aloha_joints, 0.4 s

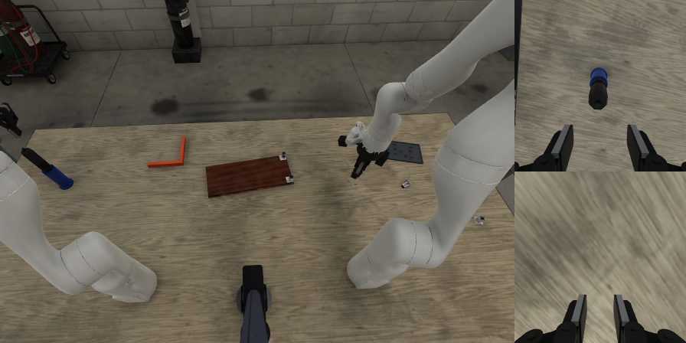R joints -15 22 -9 129 6 30 55, 364 -367 96, 0 0 -100, 81 -59 0, 26. L joints -37 26 10 77 -4 78 35, 419 667 286, 0 0 -100, 22 -98 0, 51. Camera -90 -4 813, 55 -3 -84, -5 -100 0
[-0.653, 0.457, 0.168, 1.338, -0.076, 1.354, 0.604, 0.59, -0.254, 0.376, -0.159, 2.254, 0.109, 0.517, 0.953, 0.30]

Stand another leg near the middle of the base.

[-0.653, 0.456, 0.168, 1.338, -0.076, 1.353, 0.604, 0.59, -0.484, 0.384, -0.056, 2.198, 0.042, 0.558, 0.981, 0.30]
